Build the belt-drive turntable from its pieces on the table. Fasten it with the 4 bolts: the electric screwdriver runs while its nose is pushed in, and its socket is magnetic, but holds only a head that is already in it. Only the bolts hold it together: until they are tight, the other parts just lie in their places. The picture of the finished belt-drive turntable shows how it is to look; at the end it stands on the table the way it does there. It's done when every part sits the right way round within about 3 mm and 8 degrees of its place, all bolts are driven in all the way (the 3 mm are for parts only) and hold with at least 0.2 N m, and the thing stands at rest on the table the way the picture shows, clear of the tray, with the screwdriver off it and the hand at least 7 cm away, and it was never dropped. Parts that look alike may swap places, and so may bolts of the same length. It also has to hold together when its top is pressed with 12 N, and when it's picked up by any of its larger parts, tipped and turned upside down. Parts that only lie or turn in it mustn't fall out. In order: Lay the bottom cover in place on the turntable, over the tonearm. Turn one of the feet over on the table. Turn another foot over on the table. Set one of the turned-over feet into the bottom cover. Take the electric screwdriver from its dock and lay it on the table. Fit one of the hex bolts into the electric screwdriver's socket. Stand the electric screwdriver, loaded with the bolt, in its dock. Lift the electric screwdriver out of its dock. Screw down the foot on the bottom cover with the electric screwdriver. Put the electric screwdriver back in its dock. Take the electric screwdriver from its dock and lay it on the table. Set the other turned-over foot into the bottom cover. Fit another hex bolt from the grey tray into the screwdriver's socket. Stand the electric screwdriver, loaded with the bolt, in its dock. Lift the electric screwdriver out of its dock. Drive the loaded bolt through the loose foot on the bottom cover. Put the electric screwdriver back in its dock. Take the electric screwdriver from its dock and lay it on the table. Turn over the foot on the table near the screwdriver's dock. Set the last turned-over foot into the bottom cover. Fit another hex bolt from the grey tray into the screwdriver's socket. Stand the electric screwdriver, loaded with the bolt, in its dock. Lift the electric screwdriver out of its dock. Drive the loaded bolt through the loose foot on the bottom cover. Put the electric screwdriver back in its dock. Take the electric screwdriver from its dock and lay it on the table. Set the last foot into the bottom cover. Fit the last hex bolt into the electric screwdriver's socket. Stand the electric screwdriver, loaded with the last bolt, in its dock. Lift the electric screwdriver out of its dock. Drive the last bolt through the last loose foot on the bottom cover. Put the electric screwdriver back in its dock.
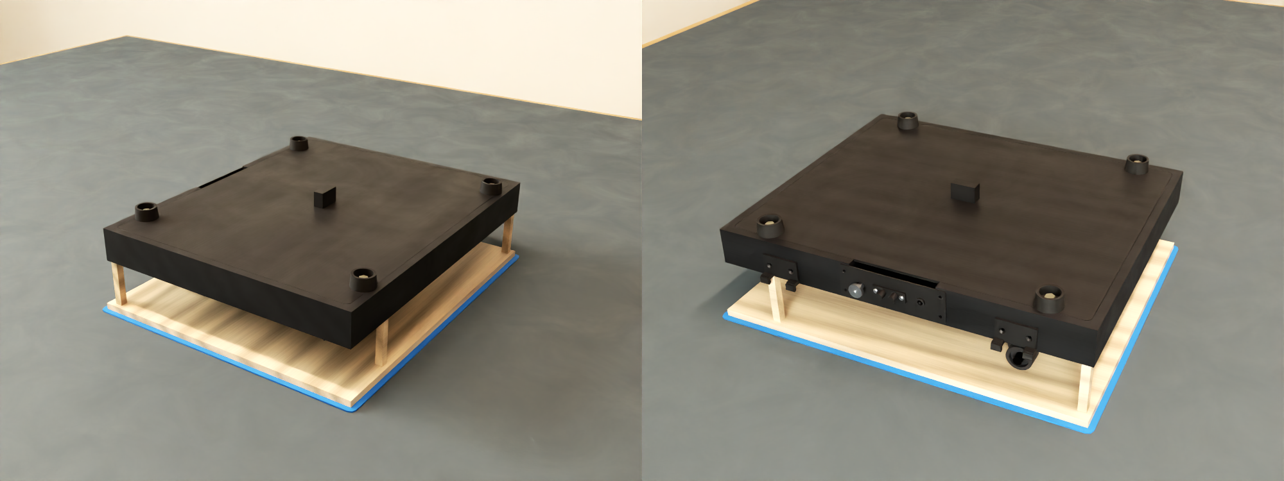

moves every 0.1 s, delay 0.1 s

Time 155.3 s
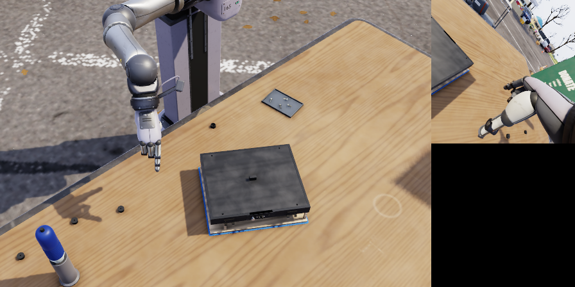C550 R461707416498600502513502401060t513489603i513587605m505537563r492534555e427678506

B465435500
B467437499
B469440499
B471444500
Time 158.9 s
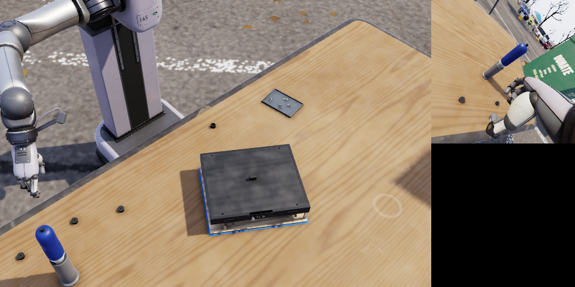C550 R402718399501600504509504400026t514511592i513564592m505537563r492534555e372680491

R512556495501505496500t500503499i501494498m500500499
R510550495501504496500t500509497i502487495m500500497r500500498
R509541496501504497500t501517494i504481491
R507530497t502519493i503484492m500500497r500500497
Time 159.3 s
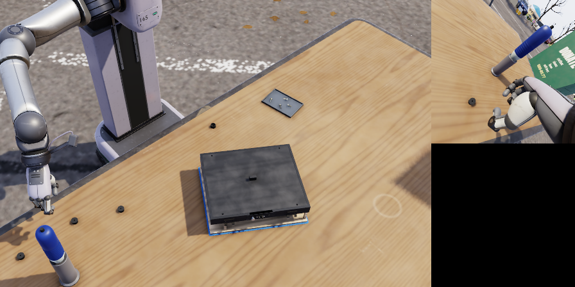C550 R406735397505600506505505400011t514521589i515552588m505537561r492534554e376681488

R505520499500502498500t500495502i497511504m500500502r500500502
R502511500t499488504i496517508r500500502
Rt499488504i496515506
Ri497505502
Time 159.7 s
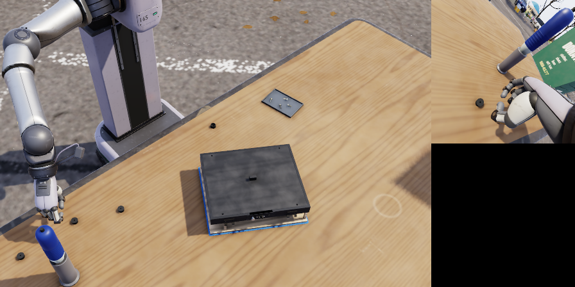C550 R407742396508600506503506400012t514522589i516557591m505537562r492534555e377682487

hold
R501499501
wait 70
R500499501500500501500t500498500i500502499
R501499501500500503500
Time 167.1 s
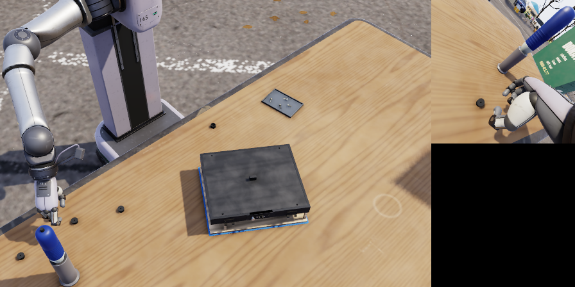C550 R407742396508600506503506400016t514519590i514560592m505537562r492534555e377682487

R501500501500500506500
R503500501500500510500
R504501502500500514500
R505502503500500519500
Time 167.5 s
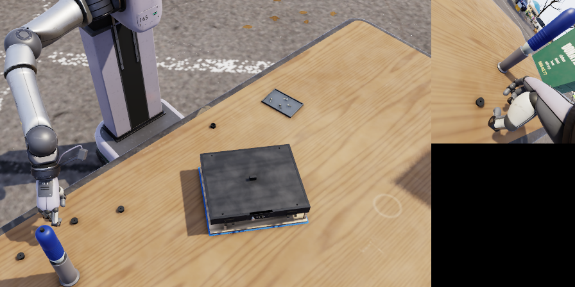C550 R407743396499600506502506400019t514518590i514561591m505537562r492534555e379681486

R505502503500500522500
R506503503500500524500e522494491
R507502502499500525500
R507503502499500526500
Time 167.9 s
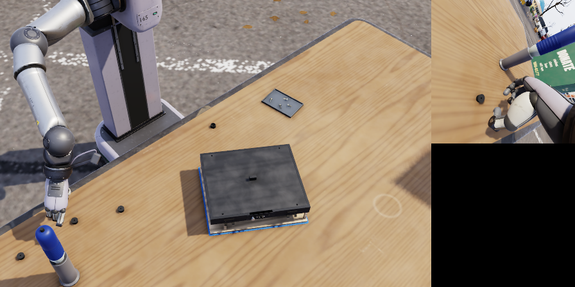C550 R408743397476597506501506400019t514518590i514562591m505537562r492534555e385679483

R507504502499500526500
R507504502499500526500
R507504502499500526500
R506504502500500525500
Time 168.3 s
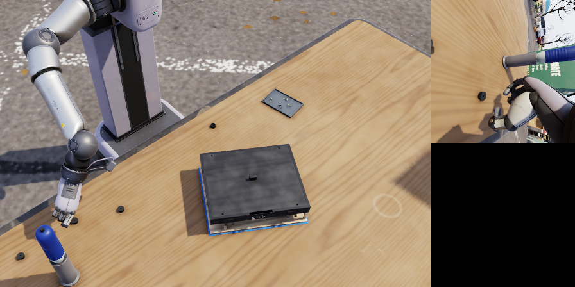C550 R409745397451587505499505400019t514518590i514562591m505537562r492534555e395678480

R505504502500500525500
R505504502500500522500
R505504503500500519500
R504502502500500515500
